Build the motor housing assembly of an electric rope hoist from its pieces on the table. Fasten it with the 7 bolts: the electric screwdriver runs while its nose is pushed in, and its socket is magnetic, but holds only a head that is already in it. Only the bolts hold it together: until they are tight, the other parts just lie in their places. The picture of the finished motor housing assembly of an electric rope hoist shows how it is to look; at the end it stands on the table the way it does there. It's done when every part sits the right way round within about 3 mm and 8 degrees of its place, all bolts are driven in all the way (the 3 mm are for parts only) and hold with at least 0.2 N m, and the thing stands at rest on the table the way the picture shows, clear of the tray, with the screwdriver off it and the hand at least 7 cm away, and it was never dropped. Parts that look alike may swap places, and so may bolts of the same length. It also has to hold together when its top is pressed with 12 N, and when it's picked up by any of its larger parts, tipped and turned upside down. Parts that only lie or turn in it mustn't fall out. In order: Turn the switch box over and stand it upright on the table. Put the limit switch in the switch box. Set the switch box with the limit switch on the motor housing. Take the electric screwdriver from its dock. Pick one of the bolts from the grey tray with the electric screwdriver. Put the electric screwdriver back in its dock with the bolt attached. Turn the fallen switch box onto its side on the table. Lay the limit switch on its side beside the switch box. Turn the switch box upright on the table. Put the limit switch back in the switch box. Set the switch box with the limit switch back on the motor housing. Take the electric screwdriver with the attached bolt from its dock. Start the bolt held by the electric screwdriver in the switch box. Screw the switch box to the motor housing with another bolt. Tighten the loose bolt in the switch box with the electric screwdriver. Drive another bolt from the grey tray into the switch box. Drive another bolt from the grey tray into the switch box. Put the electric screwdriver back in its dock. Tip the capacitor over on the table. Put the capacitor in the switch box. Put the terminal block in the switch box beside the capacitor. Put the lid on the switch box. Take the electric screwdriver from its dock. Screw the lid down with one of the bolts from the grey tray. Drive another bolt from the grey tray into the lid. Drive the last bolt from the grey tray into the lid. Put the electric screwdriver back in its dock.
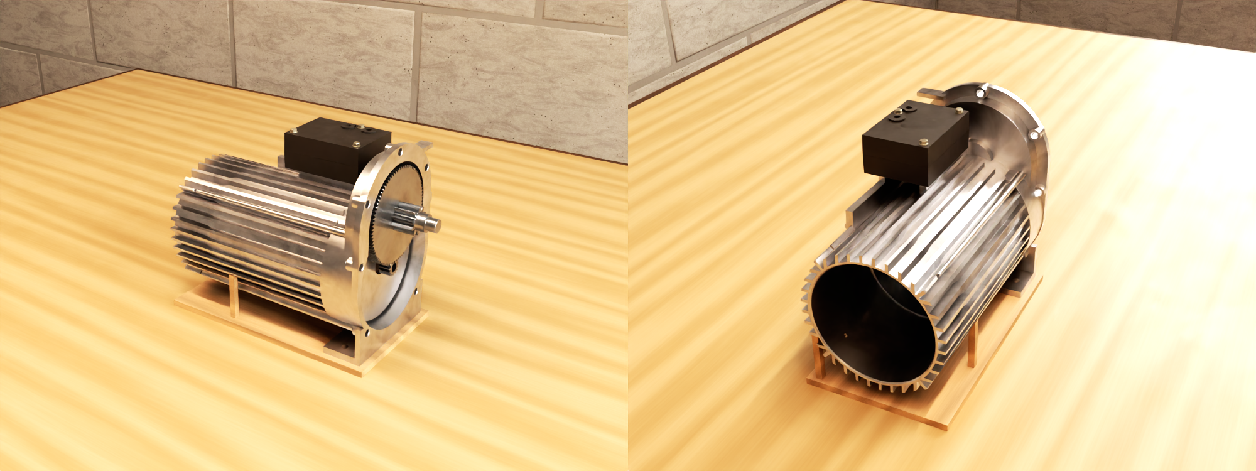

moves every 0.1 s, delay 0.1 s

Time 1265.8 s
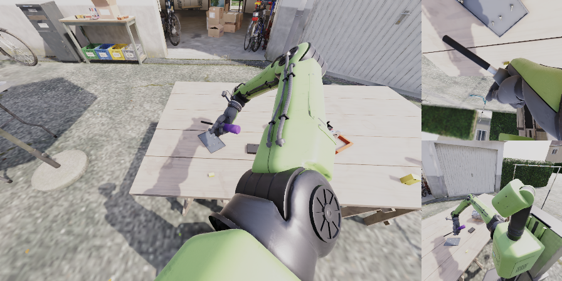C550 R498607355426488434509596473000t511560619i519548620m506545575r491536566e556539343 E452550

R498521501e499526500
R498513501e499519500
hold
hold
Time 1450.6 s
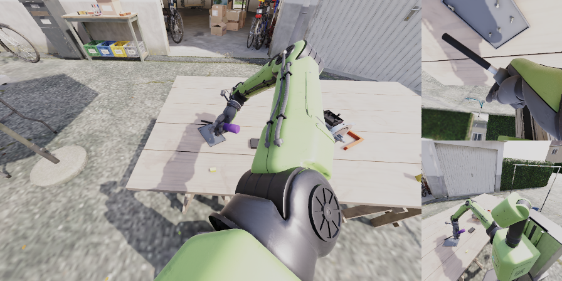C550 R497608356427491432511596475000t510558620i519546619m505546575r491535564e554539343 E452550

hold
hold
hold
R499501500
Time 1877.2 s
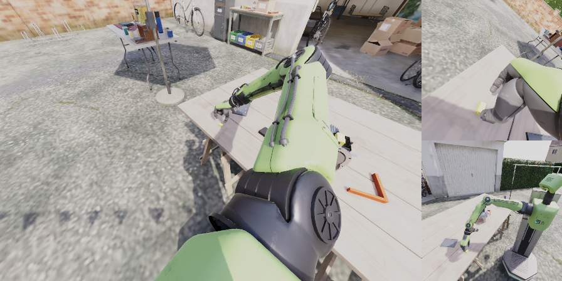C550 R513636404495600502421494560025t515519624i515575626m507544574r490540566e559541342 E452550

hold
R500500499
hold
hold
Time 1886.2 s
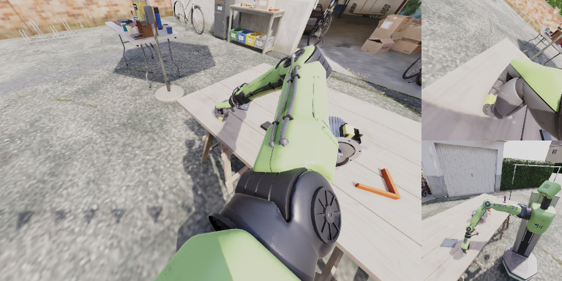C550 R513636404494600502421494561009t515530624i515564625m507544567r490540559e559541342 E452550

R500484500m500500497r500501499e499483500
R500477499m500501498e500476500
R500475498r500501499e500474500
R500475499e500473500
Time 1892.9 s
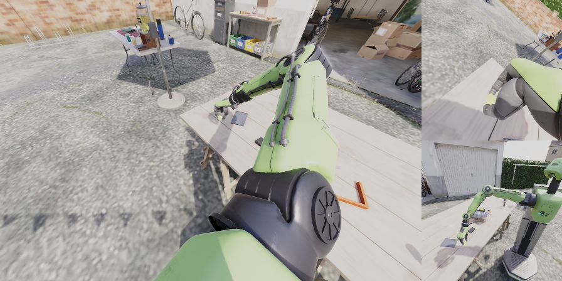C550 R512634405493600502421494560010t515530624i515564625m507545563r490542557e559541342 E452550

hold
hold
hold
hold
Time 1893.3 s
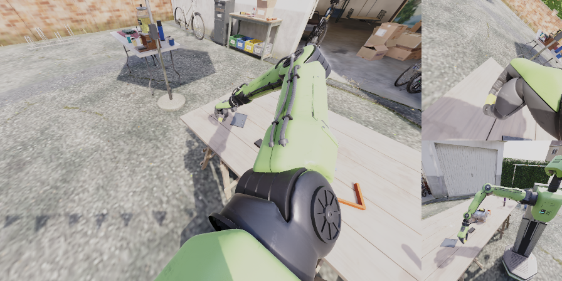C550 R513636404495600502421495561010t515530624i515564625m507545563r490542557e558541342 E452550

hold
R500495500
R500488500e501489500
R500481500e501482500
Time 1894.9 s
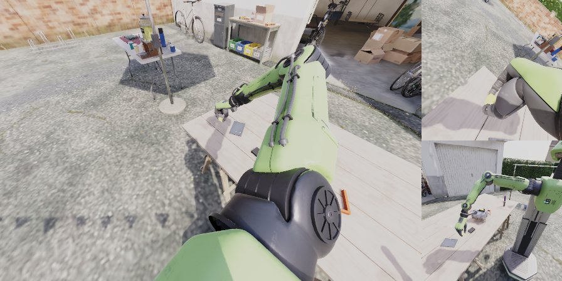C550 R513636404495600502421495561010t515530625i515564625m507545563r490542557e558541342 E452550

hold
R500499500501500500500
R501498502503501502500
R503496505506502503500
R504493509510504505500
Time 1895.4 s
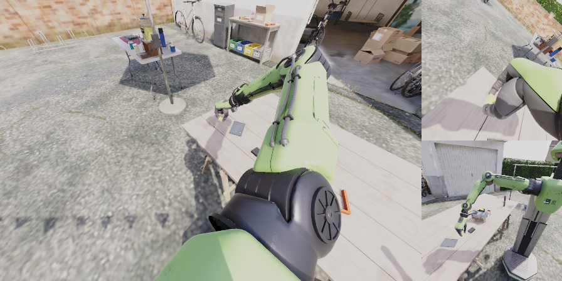C550 R513636405494600504421492561010t515530624i515564625m507545563r490542557e560542341 E452550

R504491510513505507500
R502491510515506507500
R499492509515507507500
R496493508514508507500
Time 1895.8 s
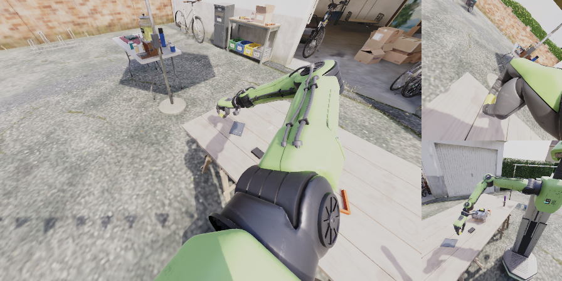C550 R514632410486596523427474564010t515530624i515564625m507545563r490542557e570549336 E452550

R492493507513508507500
R487492505512509507500
R482492504512510507500
R476492501510510506500
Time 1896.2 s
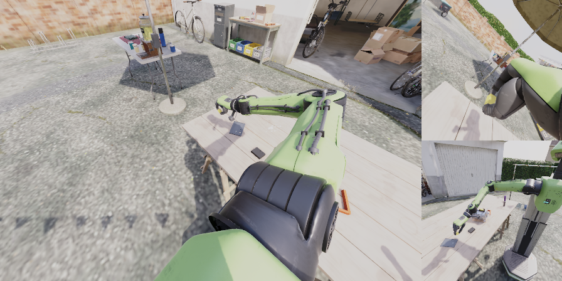C550 R510629414481588544439454565010t515530624i515564625m507545563r490542557e578564330 E452550

R471491499508509506500
R466488498507508506500t500508498
R462485497505508505500
R463487497502509504500
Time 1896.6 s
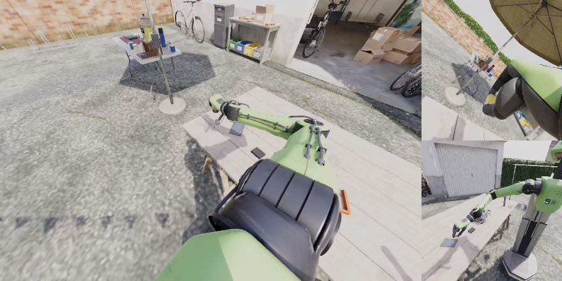C550 R498624415480579557454441566010t515530624i515564625m507545563r490542557e574587324 E452550

R467492500499509503500
R475503505495510501500
R484515508491512500500
R484523506488511499500
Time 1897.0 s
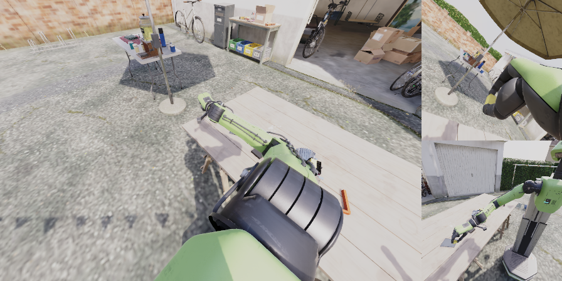C550 R485622415486580559467440573010t515530624i515564625m507545563r490542557e557606323 E452550

R481526502486509498500
R474524496485506497500
R468521490484503497500
R464518485485501497500
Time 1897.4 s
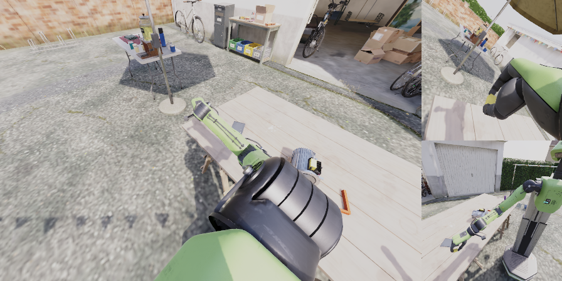C550 R476633415495591542476458588010t515530624i515564625m507545563r490542557e535614323 E452550

R463514482485499497500
R463509480486498497500
R462506479487496498500
R467503481490496498500
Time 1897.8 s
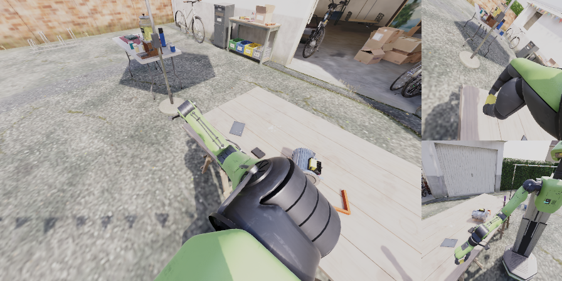C550 R460640407499598521474480595010t515530624i515564625m507545563r490542557e516615323 E452550

R475501485493496499500
R486500491496498499500
hold
hold
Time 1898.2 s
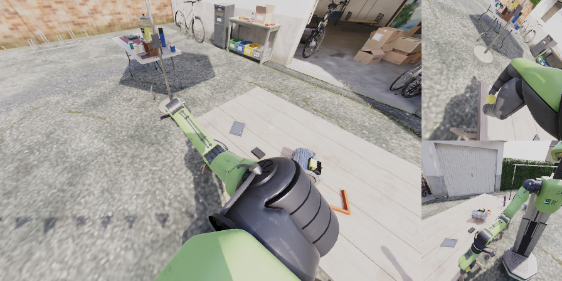C550 R449641400501600509469492595010t515530624i515564625m507545563r490542557e505613322 E452550

hold
hold
hold
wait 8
B497500499
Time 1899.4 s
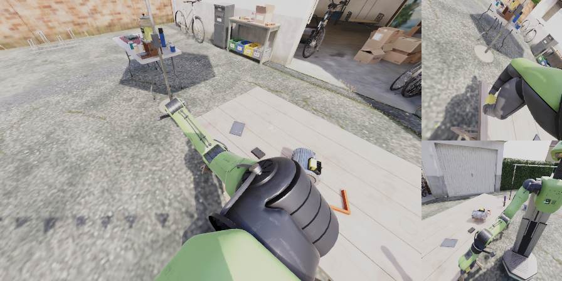C550 R449641400501600509469492595010t515530624i515564625m507545563r490542557e505613322 E452550

R501499501 B488500497
R504499501500501500500 B475500494
R509498500501502500500 B463500491
R511497499 B453501488
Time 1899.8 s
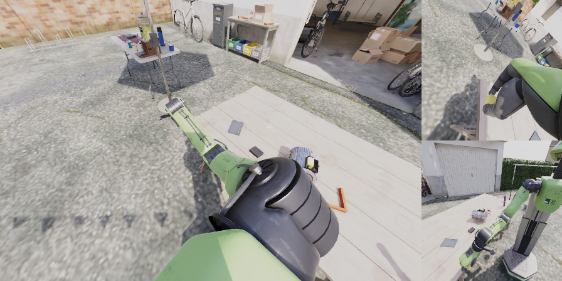C550 R450641400501600508470492595010t515530624i515564625m507545563r490542557e507613321 E452550

R509497500501502500500 B445501485
R507499500 B440501486
R503500500 B439501486
R501500500 B440501485
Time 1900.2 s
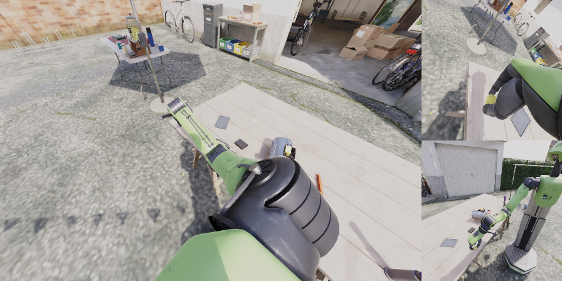C550 R453641402501600509472491596010t515530624i515564625m507545563r490542557e507614322 E452550

B443501486
R499500500 B450501488
R496501500 B460500491
R492501499499499500500 B472500494
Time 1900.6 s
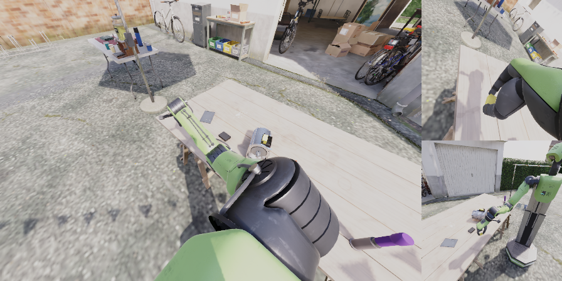C550 R453640402501600510472491596010t515530624i515564625m507545563r490542557e507614323 E452550

R489502499499498500500 B484500496
R492502500 B495500496
R498501501 B500500490
R507501504500502499500 B501500478
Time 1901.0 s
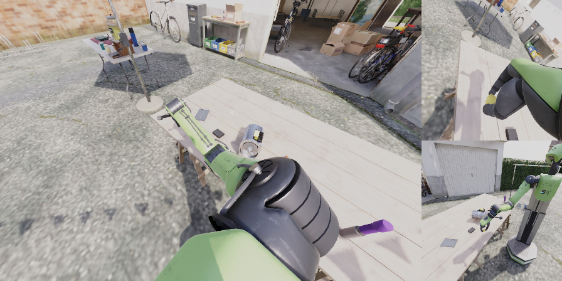C550 R450640401501600509470492595010t515530624i515564625m507545563r490542557e506613323 E452550

R519501506501504499500 B501500466
R527500506502506499500 B500500455
R528500507502506499500 B500500446
R525500506501506499500 B500500438
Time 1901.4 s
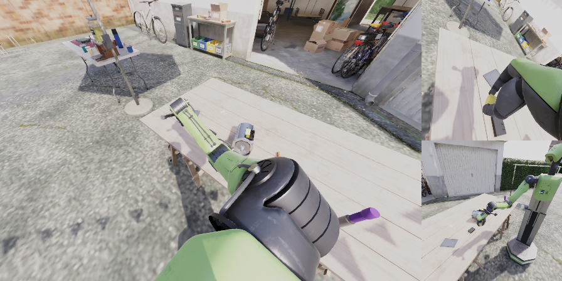C550 R458641403503599510475491596010t515530624i515564625m507545563r490542557e511614323 E452550

R522501505501505498500 B500500432
R519501505501504499500 B500500427
R515500503501504499500 B500500425
R511500502 B500500423
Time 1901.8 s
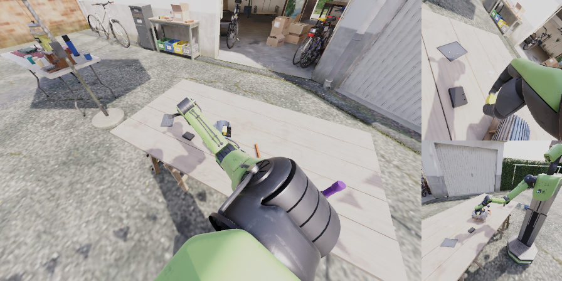C550 R467641406506599512483489598010t515530624i515564625m507545563r490542557e517614324 E452550

R506500501 B500500425
R501499500 B500500428
R496499498 B500500433
R491499497500498501500 B500500440
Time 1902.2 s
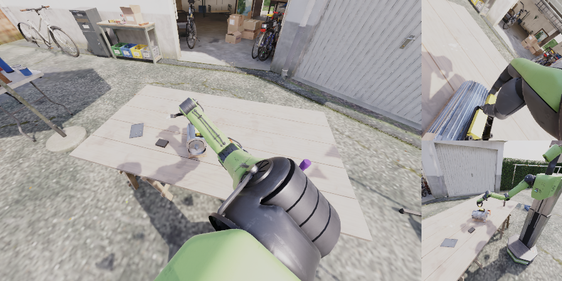C550 R470641406507599512485489598010t515530624i515564625m507545563r490542557e519614324 E452550

R485499496499497501500 B500500449
R481499496499496501500 B500500459
R477499495499495501500 B500500469
R475499493499494501500 B500500481
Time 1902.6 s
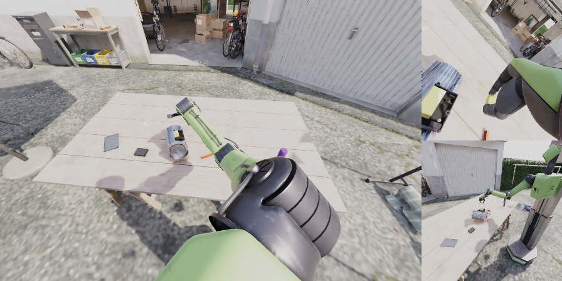C550 R464641405504599511481490598010t515530624i515564625m507545563r490542557e515614324 E452550

R473498492499494501500 B500500492
R473499492499494501500
R478499493499495501500
R486499495499497501500
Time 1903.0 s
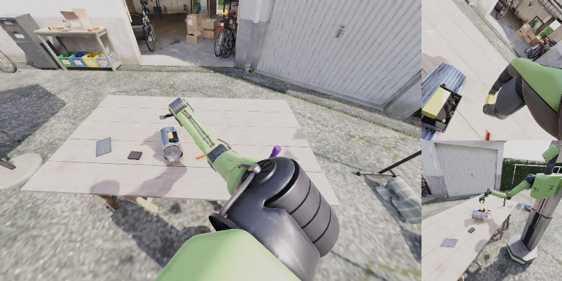C550 R453641402501600509472491596010t515530624i515564625m507545563r490542557e507614323 E452550

R493500497
hold
hold
hold
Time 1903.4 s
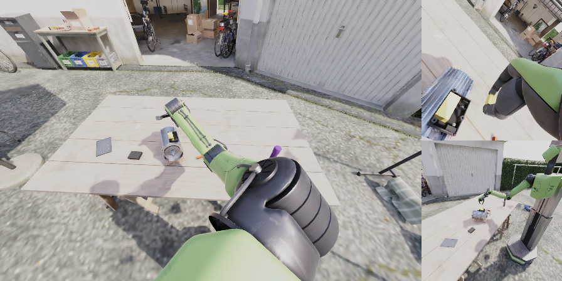C550 R449641400500600508469492595010t515530624i515564625m507545563r490542557e505613322 E452550

R500500500
hold
R500500500
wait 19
Rt501508498
hold
hold
hold
hold
hold
hold
R500497500
R500491500e500491500
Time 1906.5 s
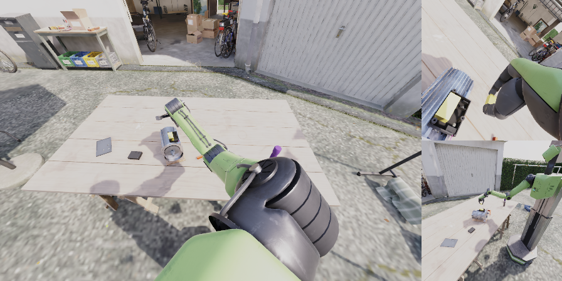C550 R449641400500600509469492595010t515530624i515564625m507545563r490542557e505613322 E452550

R500484500e500484500
R500483499e500482499
R500489499
hold
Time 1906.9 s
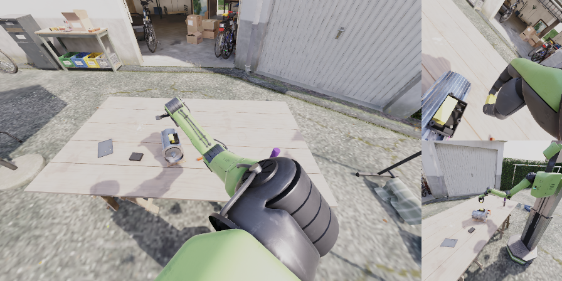C550 R449640400500600509469492595010t515530624i515564625m507545563r490542557e505613322 E452550

hold
hold
hold
hold
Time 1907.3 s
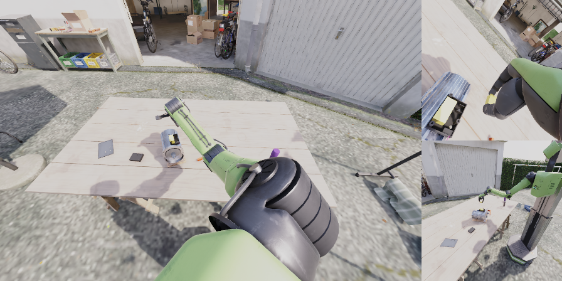C550 R449640400500600509469492595010t515530624i515564625m507545563r490542557e505613322 E452550

hold
hold
hold
R496501499500499500500
R492503497499498501500
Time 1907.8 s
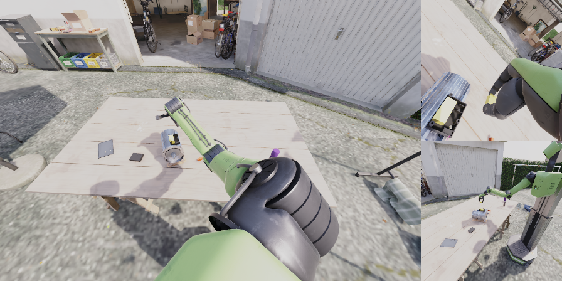C550 R449640400500600509469492595010t515530624i515564625m507545563r490542557e505613322 E452550

R490505496
R491507497499499501500
R492511497499499501500
R493514497499499501500
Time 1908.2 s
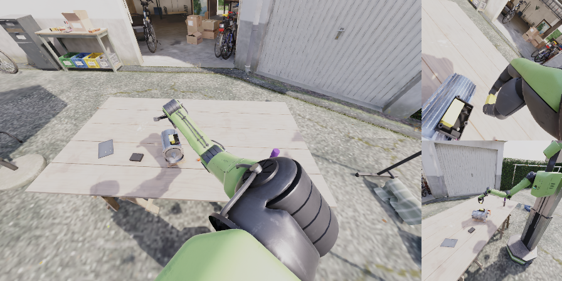C550 R445643399499600507467493594010t515530624i515564625m507545563r490542557e503613321 E452550

R495517498500499501500
R496518499500499501500
R498521499
R499521499499500501500
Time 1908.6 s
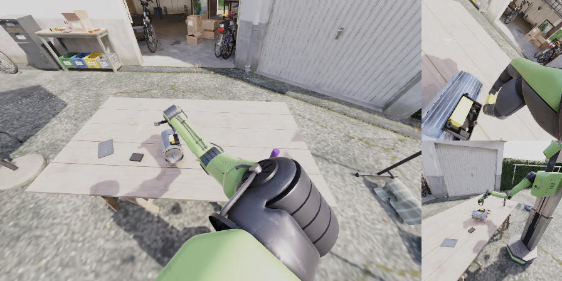C550 R443650398497600506466493594010t515530624i515564625m507545563r490542557e502614320 E452550

R499514499
hold
R500500500
hold
hold
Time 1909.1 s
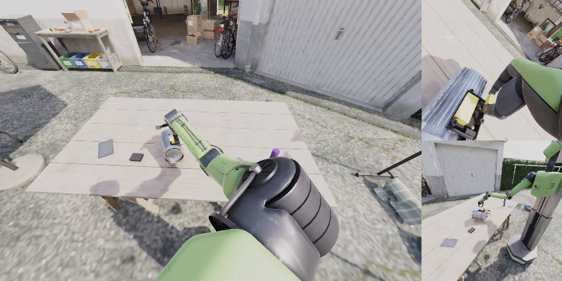C550 R442655398497600505466494594010t515530624i515564625m507545563r490542557e501615319 E452550

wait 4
R500499500501499500500
hold
R500500500500500500500
hold
hold
hold
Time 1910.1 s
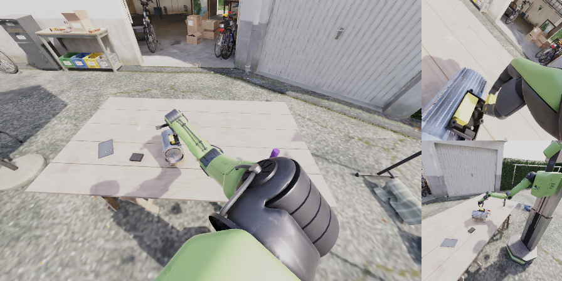C550 R442655398497600506466493594010t515530624i515564625m507545563r490542557e502615319 E452550

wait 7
R500501500
R500504500
R500509500e500507500
R500513500e500512500
R500511500
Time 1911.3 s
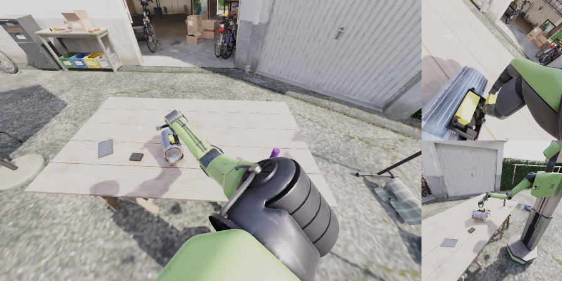C550 R442656398497600506466493594010t515530624i515564625m507545563r490542557e501614319 E452550

hold
hold
hold
hold
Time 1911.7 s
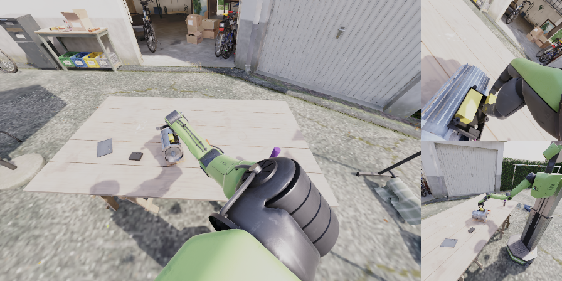C550 R442657398496600506466493594010t515530624i515564625m507545563r490542557e501615319 E452550

hold
hold
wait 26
R499501499499501500500
R498503499499501501500
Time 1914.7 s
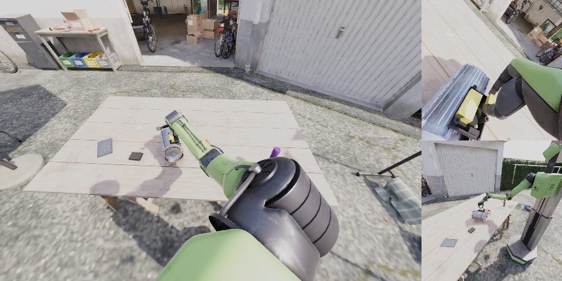C550 R442657398496600506466493594010t515530624i515564625m507545563r490542557e501615319 E452550

R498503500
R500503500
hold
hold
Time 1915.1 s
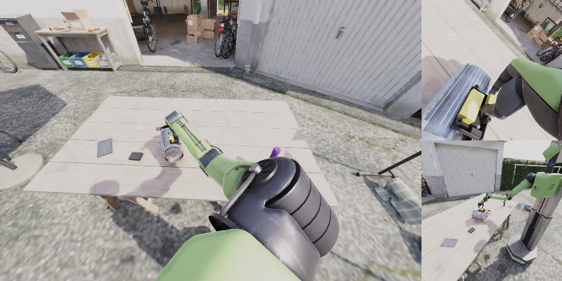C550 R442658398496600505467494594010t515530624i515564625m507545563r490542557e501615319 E452550

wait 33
R500502500
hold
hold
hold
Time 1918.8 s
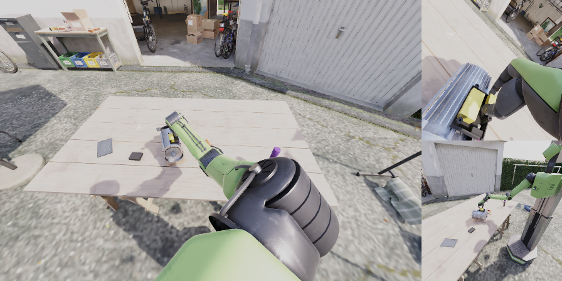C550 R442659398496600505466494594010t515530624i515564625m507545563r490542557e501615319 E452550

hold
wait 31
R500501500
hold
hold
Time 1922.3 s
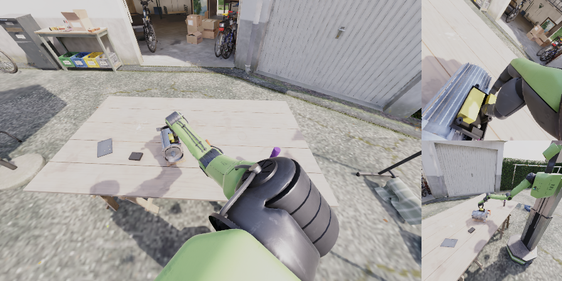C550 R442659398496600505466494594010t515530624i515564625m507545563r490542557e501615319 E452550

hold
hold
hold
hold
hold
hold
hold
hold
hold
hold
hold
Rt500507498
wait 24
R500501499
hold
Rt501507498
R500501500500500499500
hold
hold
